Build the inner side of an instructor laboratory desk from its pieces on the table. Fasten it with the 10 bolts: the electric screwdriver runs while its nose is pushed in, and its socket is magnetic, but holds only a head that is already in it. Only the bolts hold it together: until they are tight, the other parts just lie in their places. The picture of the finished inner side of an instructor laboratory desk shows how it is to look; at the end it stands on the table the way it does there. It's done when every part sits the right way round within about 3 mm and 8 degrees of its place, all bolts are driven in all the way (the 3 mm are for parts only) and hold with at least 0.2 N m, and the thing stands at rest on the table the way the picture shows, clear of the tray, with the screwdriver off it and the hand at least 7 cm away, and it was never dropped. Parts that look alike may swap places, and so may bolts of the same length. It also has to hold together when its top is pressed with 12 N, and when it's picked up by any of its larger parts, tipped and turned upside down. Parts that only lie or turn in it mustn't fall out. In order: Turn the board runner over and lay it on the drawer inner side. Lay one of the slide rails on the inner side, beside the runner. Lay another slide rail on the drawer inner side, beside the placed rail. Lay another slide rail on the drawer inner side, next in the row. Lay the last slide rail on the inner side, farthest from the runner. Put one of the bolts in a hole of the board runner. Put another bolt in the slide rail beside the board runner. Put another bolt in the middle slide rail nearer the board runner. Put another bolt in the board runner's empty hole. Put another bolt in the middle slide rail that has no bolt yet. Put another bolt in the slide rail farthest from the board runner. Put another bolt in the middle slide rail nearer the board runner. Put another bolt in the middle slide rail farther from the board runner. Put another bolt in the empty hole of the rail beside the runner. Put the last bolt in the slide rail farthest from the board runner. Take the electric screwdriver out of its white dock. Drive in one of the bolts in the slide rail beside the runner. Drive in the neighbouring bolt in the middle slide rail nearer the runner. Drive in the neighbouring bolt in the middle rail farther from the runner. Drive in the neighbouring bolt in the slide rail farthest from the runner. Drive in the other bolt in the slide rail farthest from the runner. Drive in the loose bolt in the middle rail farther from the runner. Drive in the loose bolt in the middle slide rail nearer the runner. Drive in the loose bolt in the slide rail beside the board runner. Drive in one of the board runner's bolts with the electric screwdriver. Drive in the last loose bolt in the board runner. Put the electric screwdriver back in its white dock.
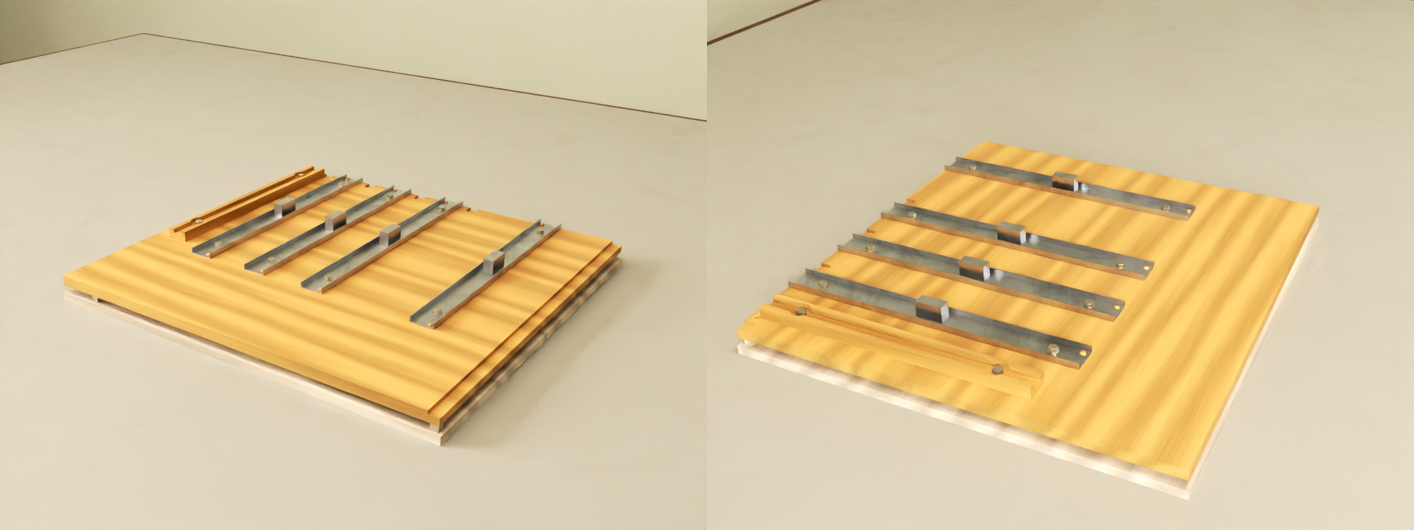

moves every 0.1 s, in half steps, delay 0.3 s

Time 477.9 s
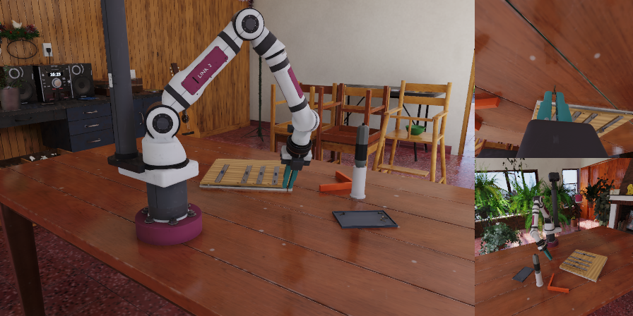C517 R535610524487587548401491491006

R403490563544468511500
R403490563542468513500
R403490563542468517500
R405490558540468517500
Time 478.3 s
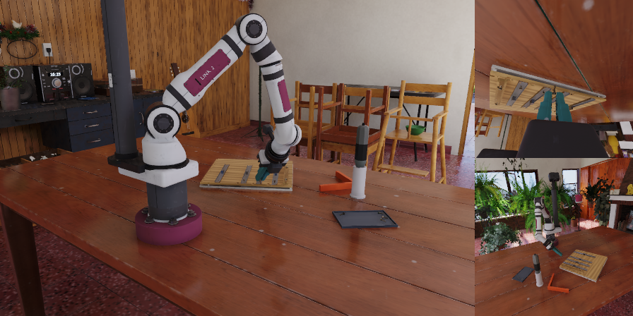C517 R515609539472568567406494467006

R408490552536470518500
R426498538528476515500
R451510524518484512500
R471522514511492507500
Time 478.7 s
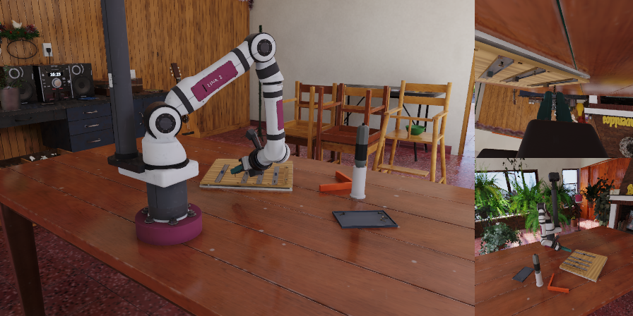C517 R494607552450543575417498445006

R487528506504496503500
R494520501
R498508500
R500502500
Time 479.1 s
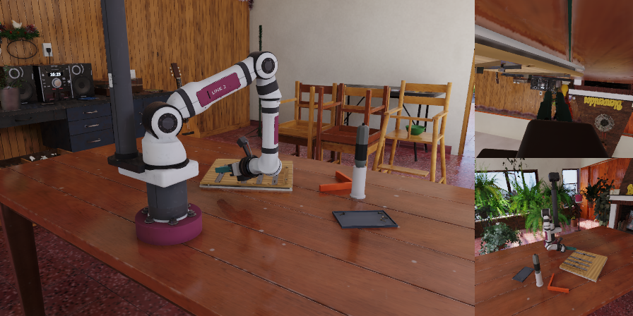C517 R483609557437528573425501434006

hold
hold
hold
hold
hold
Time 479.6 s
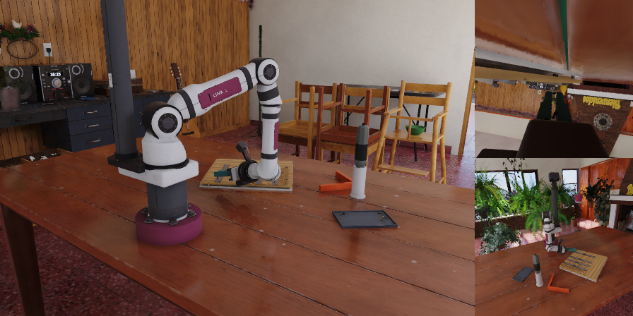C517 R482611558436527572425500434006

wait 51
R500504500
R502506500
R502508500
R502508500
hold
hold
hold
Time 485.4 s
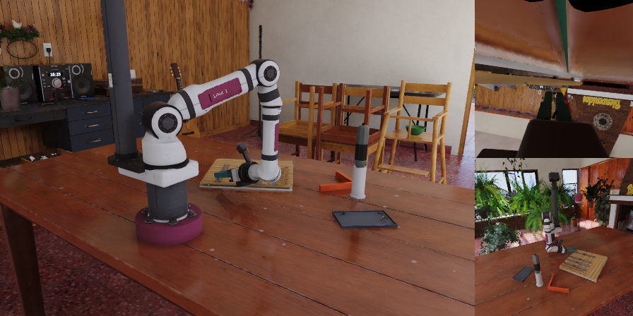C517 R482613558436527572425500434006

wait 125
R500504500
R498508500
hold
R500502500500500500514
